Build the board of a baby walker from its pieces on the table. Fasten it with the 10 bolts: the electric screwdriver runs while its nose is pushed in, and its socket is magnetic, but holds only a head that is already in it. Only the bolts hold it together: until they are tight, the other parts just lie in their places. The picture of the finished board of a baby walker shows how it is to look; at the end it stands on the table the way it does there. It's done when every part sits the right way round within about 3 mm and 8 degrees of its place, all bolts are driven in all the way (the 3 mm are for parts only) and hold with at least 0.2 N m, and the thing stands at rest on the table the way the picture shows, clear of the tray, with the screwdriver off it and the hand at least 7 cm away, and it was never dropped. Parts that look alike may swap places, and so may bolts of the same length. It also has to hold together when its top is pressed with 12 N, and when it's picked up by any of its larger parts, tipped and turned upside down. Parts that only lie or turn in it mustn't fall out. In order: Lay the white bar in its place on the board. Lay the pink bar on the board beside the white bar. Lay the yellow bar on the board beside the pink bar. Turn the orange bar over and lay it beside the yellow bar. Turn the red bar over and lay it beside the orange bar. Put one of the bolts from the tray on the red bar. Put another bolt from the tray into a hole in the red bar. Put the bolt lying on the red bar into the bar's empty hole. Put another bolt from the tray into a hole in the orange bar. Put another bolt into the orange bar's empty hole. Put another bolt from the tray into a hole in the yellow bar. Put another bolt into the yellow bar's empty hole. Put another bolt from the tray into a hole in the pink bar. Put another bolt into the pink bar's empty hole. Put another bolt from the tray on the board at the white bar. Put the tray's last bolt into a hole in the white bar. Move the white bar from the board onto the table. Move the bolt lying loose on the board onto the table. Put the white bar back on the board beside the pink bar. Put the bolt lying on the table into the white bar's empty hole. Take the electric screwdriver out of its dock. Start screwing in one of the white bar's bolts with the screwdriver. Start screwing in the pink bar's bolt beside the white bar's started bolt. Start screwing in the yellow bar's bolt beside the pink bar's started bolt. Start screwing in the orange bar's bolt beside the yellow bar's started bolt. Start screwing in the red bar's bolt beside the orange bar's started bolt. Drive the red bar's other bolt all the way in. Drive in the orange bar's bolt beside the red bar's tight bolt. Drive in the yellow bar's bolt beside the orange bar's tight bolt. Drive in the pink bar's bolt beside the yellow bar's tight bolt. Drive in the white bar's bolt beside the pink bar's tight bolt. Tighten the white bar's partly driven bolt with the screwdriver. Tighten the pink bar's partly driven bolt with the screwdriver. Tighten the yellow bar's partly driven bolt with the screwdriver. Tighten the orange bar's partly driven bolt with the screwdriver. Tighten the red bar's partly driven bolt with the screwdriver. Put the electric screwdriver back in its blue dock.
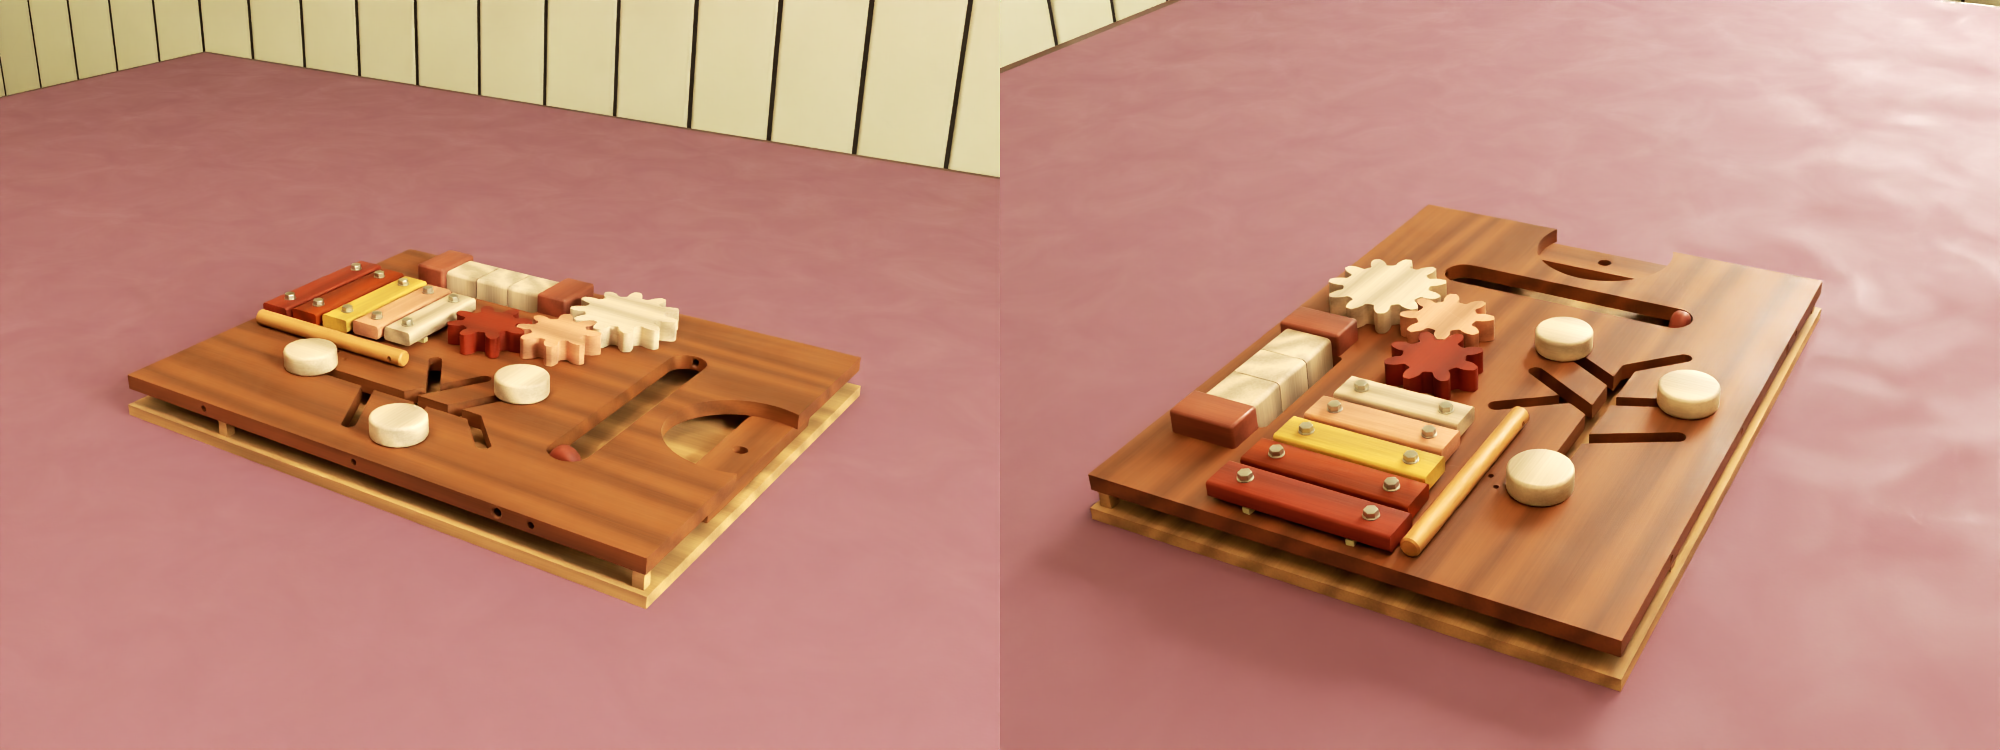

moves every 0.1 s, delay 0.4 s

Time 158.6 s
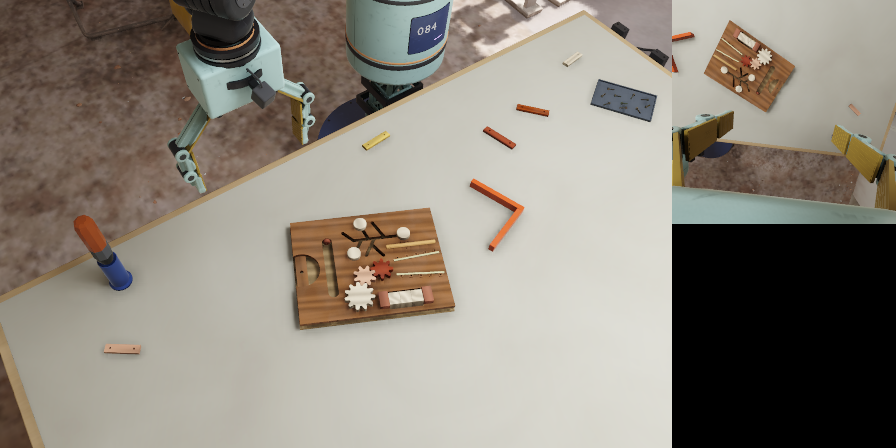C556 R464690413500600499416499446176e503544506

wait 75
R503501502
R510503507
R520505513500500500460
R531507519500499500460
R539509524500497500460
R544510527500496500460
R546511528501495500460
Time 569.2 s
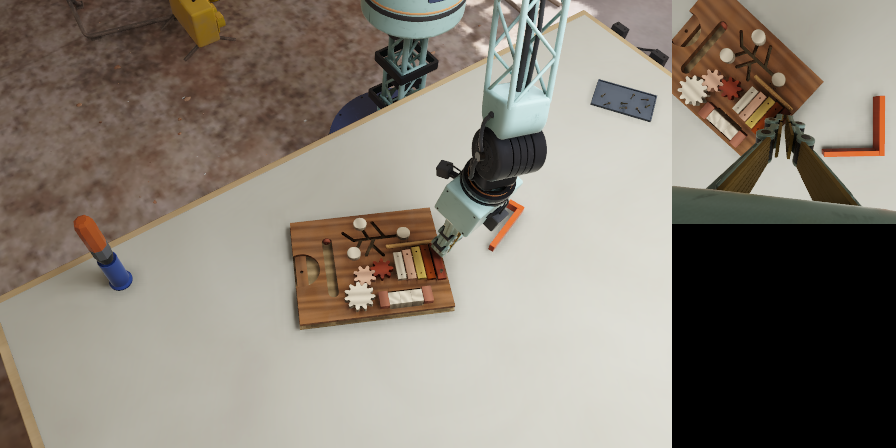C556 R552758415486598511574503568005e562570458

hold
hold
hold
hold
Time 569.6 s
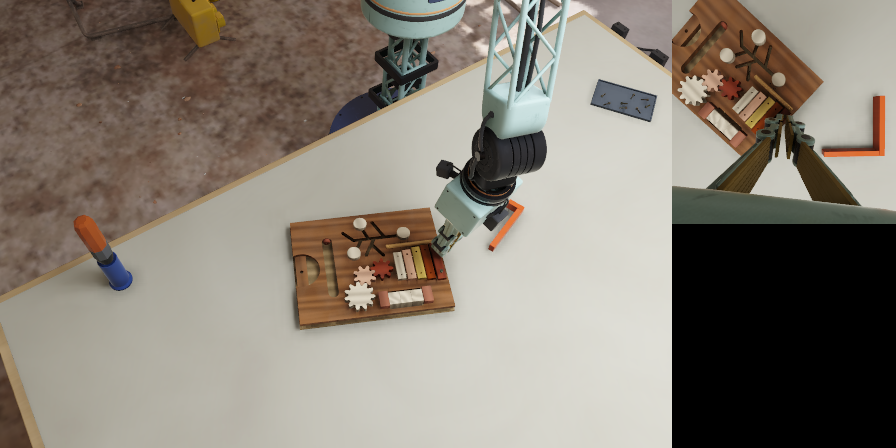C556 R552758415486598510574503568005e562570459

hold
hold
hold
hold
hold
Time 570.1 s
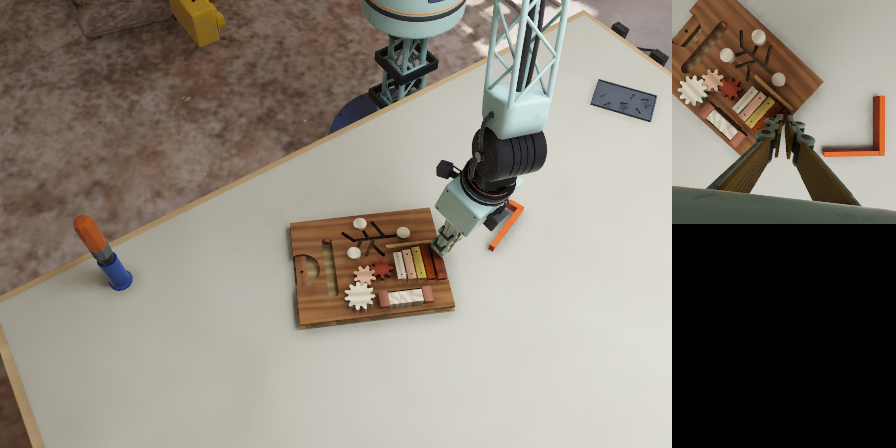C556 R552758415486598510574503568005e562570459

hold
hold
R500500500
R500498500
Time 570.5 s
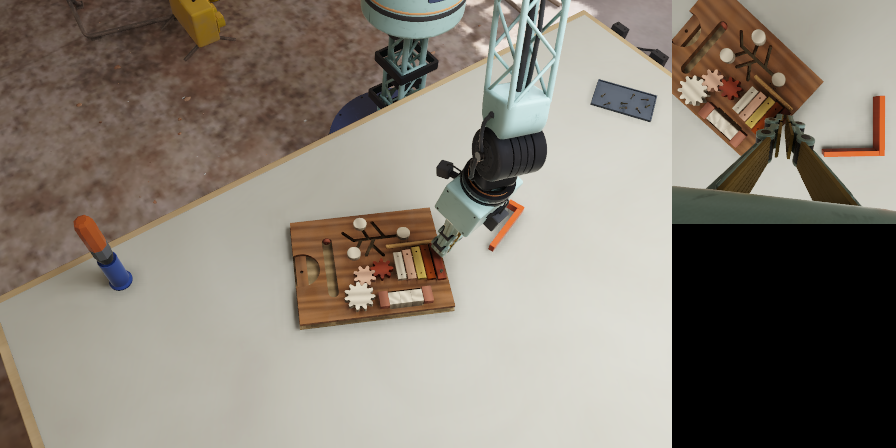C556 R552758415486598511574503568005e562570459

hold
R499500500
R499503500
R499502500
hold
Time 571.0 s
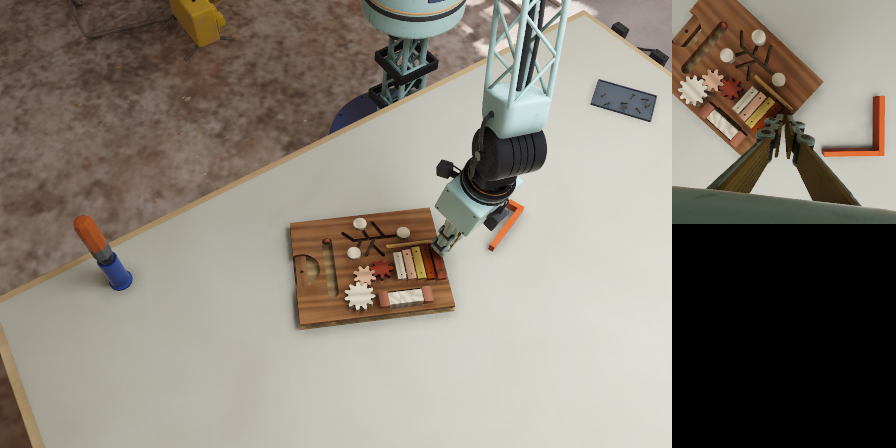C556 R552758415486598510574504568005e562569459

hold
hold
hold
R500501500
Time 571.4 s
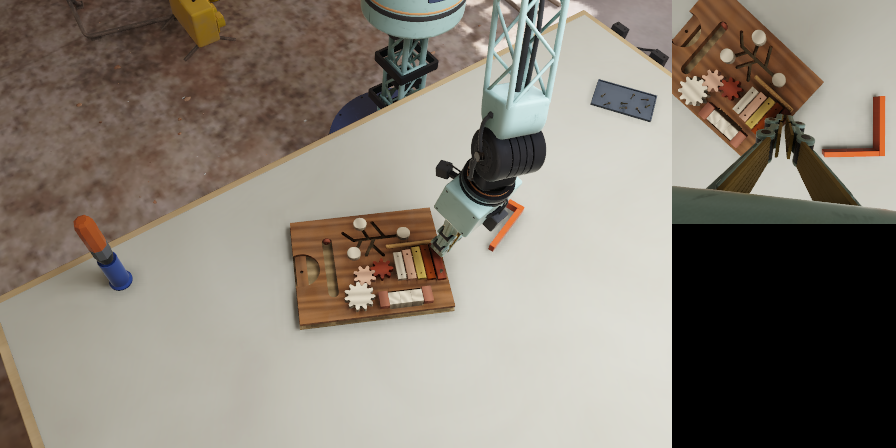C556 R552758415486598511574503568005e562570459

hold
hold
hold
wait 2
R500500500
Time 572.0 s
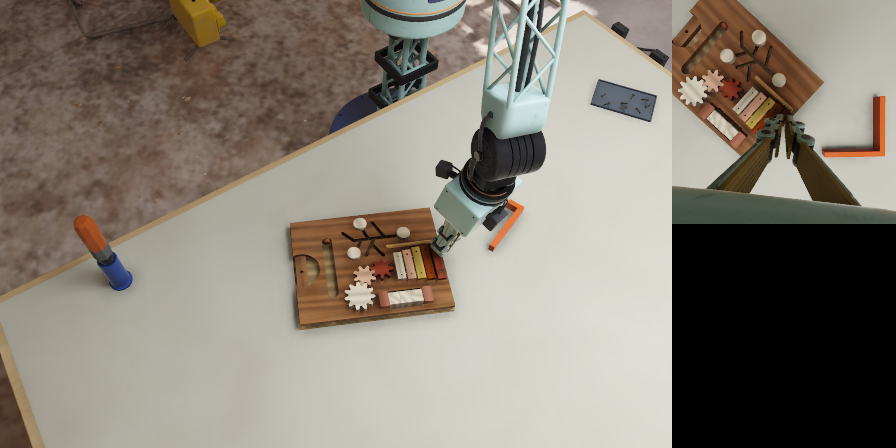C556 R552758415486598511574503568005e562570458

hold
R500501500
hold
hold
hold
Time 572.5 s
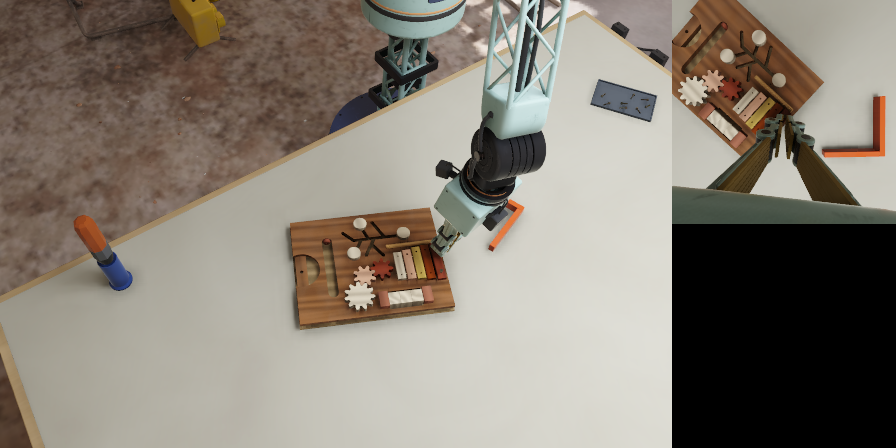C556 R552758415486598510574503568005e562570459

R500500500
hold
R500501500
hold
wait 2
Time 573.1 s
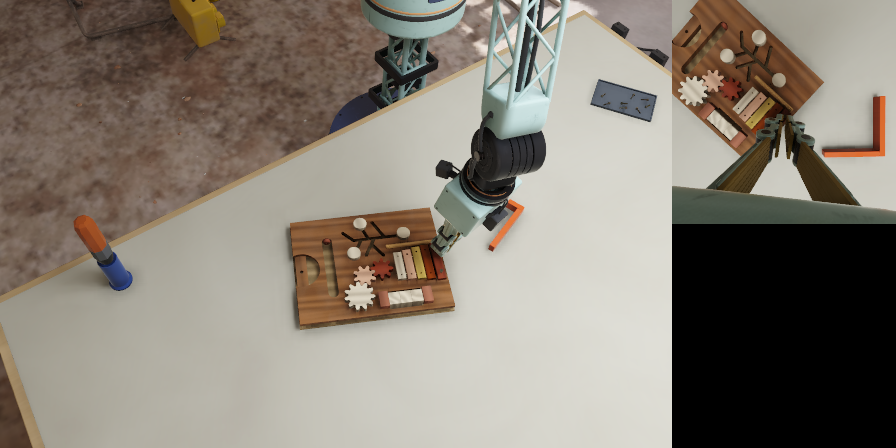C556 R552758415486598510574503568005e562570459

hold
hold
hold
hold
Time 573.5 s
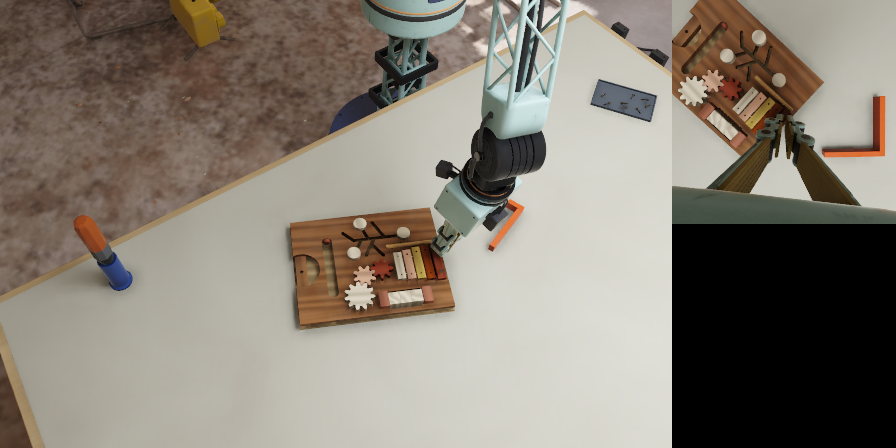C556 R552758415486598511574503568005e562570458

hold
hold
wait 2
R500498501
R499491502
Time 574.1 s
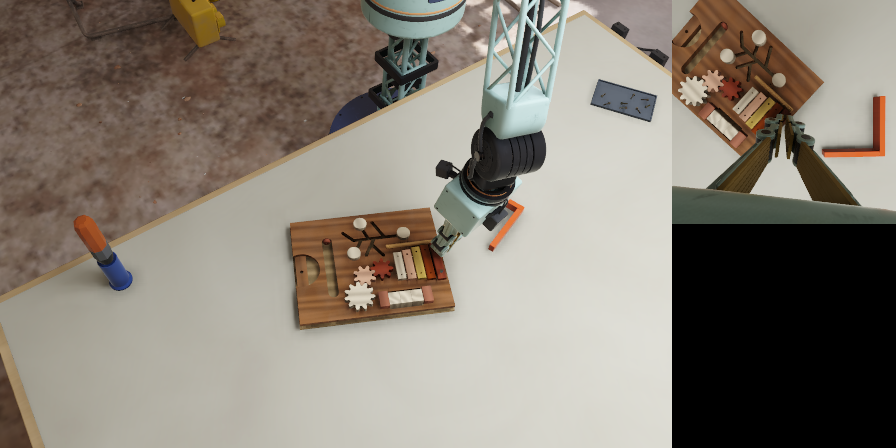C556 R552758415486598511574503568005e562570459

R496487505
R492490509501500500500
R489497512
R491500511
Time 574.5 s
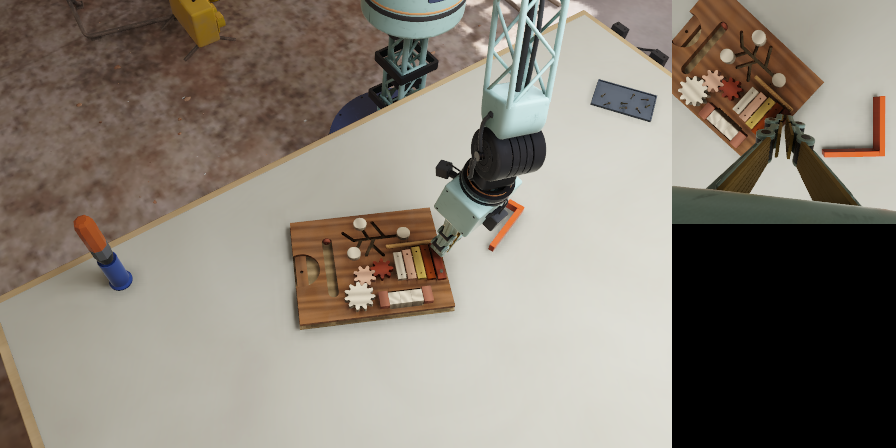C556 R552758415486598511574503568005e562569459

R494499507
hold
hold
hold
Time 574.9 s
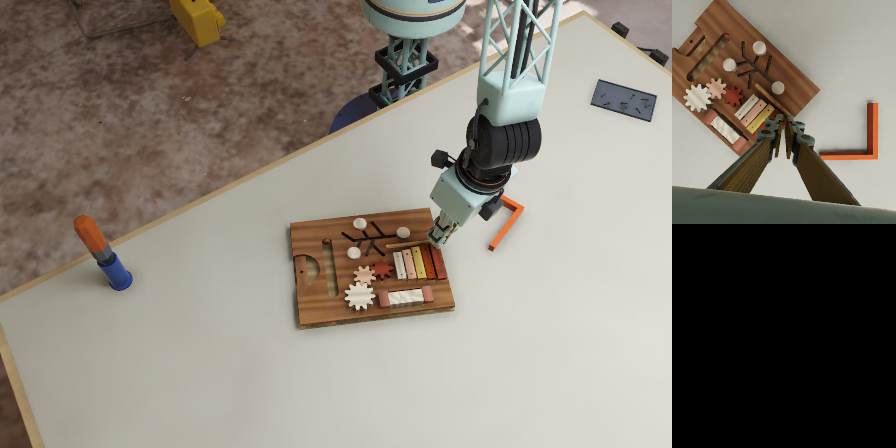C556 R549754418486598511573503568005e560565460

hold
hold
hold
hold
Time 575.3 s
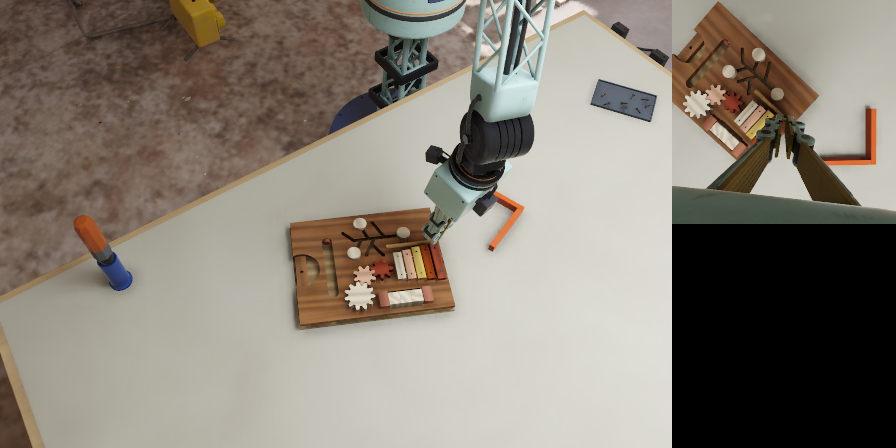C556 R548754420486598511574503568005e559564461

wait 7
R501500499
R504500495
R507500491
R509501488
R509502487
R506504491
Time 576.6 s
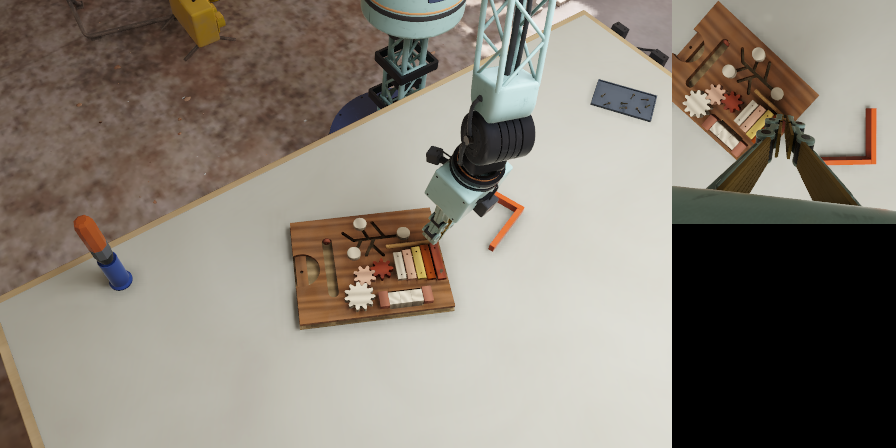C556 R548754420486598511574503568005e559565461

R503506494
R501507498
R500505499
R500502500499500500500
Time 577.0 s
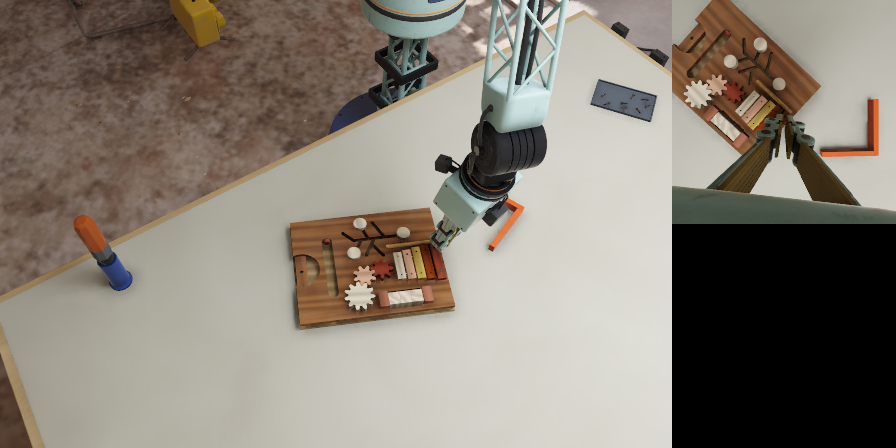C556 R552755415485598512574503568005e561567460

hold
hold
hold
hold
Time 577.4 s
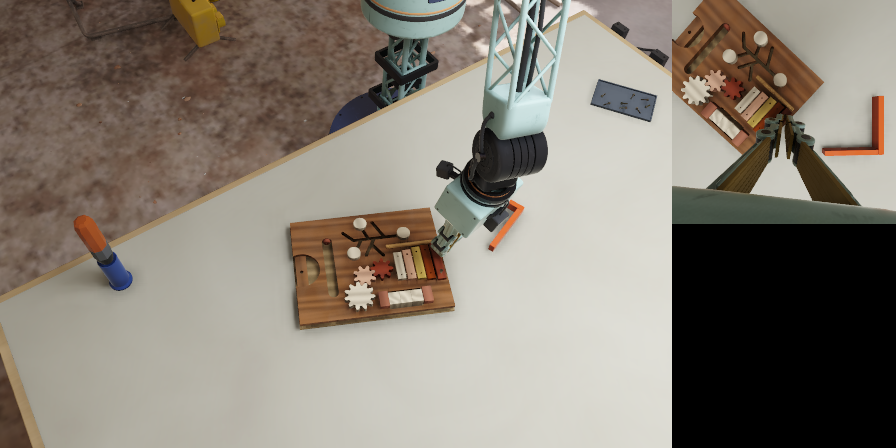C556 R552757414486598511574503568005e562569459

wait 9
R499501501
R499501502
R499501502
R500501501
R500501500
hold
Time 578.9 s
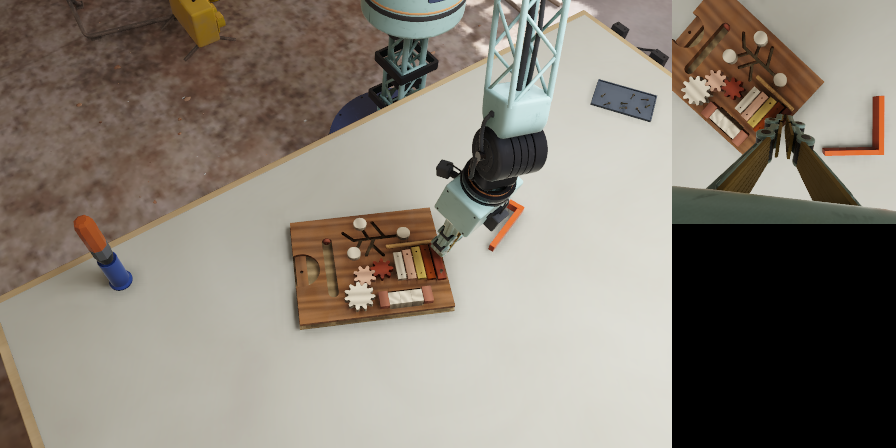C556 R552757414486598511574503568005e562569459

R500501500
hold
hold
hold
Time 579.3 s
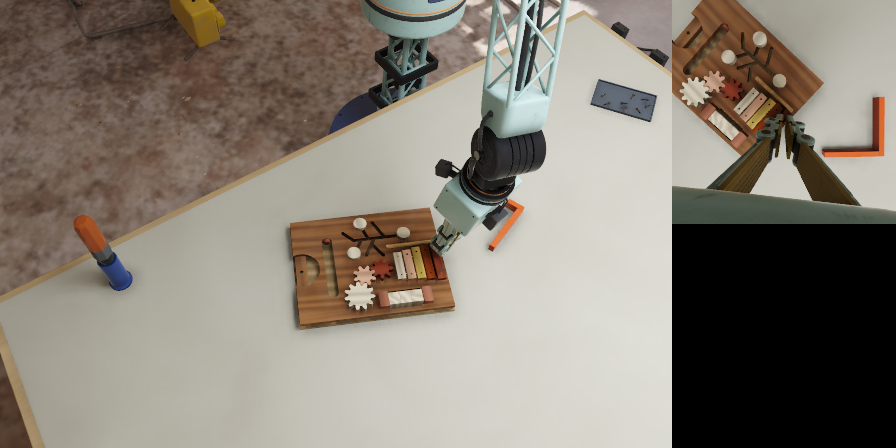C556 R552758415486598511574503568005e562569459

hold
R500501499
hold
R500501500
hold
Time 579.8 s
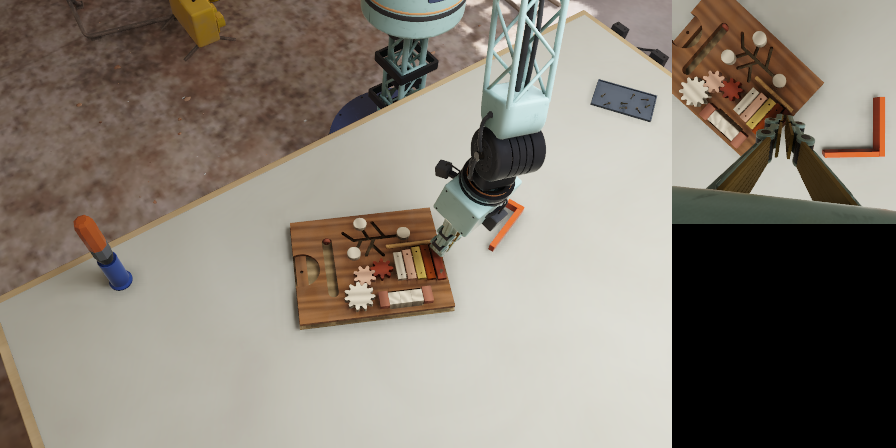C556 R552758415486598511574503568005e562570459

hold
R500501500
hold
hold
